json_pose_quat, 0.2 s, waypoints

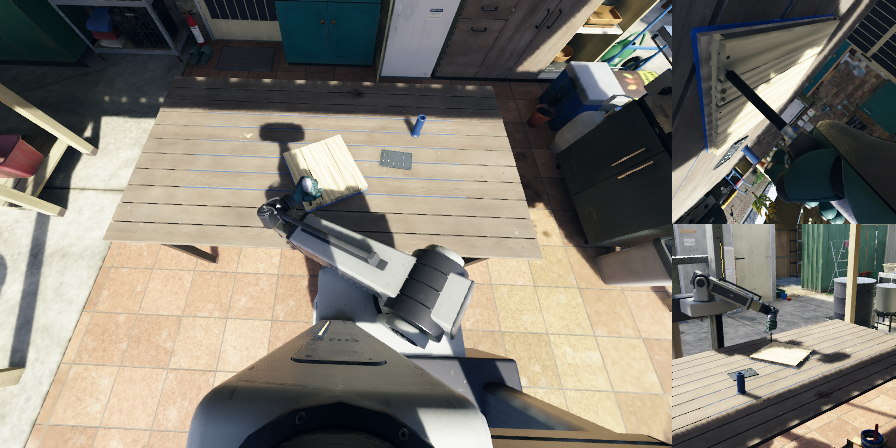R 439 230 139, 17 -98 -8, 96 19 -19, 0, tips 36 65 102, 18 32 74, 5 29 74, -9 26 68, -20 27 70. Base. Camera 8 174 884, 36 1 -93, 3 -100 0
{"arm": {"position": [0.439, 0.230, 0.139], "rotation": [0.476, 0.415, 0.606, -0.484], "gripper": 0.000, "thumb": [0.036, 0.065, 0.102], "index": [0.018, 0.032, 0.074], "middle": [0.005, 0.029, 0.074], "ring": [-0.009, 0.026, 0.068], "little": [-0.020, 0.027, 0.070]}, "base": [0.000, 0.000, 0.000]}

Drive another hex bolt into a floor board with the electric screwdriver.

{"arm": {"position": [0.440, 0.230, 0.139], "rotation": [0.478, 0.414, 0.603, -0.486], "thumb": [0.034, 0.067, 0.101], "index": [0.019, 0.031, 0.073], "middle": [0.005, 0.029, 0.073], "ring": [-0.009, 0.027, 0.055], "little": [-0.018, 0.026, 0.050]}}
